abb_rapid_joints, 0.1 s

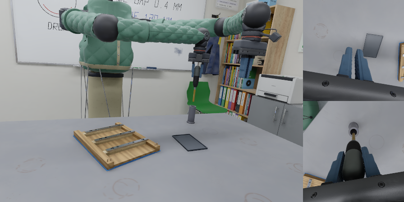R joints 81 -15 -88 85 -100 93 -50, 544 436 280, 0 0 -100, 50 87 0, 31. L joints 94 50 -98 82 93 -86 -153, 900 414 321, -1 -1 -100, -7 -100 1, 8. Torso joints 763. Camera 1452 -152 362, -91 33 -23, 33 94 7
T_ROB_R: MoveAbsJ [81.0,-14.7,-88.3,85.3,-99.6,92.8,-50.4], vmax, fine, tool0;
T_ROB_R: g_MoveTo 31.1;
T_ROB_L: MoveAbsJ [94.1,50.4,-97.6,82.2,92.8,-85.6,-152.7], vmax, fine, tool0;
T_ROB_L: g_MoveTo 7.7;
Set_torso [763.3];

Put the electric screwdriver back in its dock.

T_ROB_R: MoveAbsJ [81.0,-14.8,-88.2,85.2,-99.6,92.8,-50.3], vmax, fine, tool0;
T_ROB_R: g_MoveTo 0.0;
T_ROB_L: MoveAbsJ [94.1,50.5,-97.6,82.2,92.8,-85.5,-152.7], vmax, fine, tool0;
T_ROB_L: g_MoveTo 8.8;
